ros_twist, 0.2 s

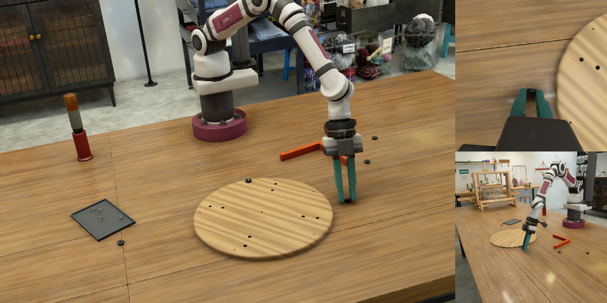R 519 168 15, 33 -6 -94, -22 -98 -1, 16. Camera 1395 -280 634, -88 19 -45, 25 96 -10

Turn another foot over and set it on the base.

twist: {linear: {x: -0.008, y: 0.002, z: -0.003}, angular: {x: 0.09, y: 0.41, z: 0.00}}
gripper: {position: 0.014}
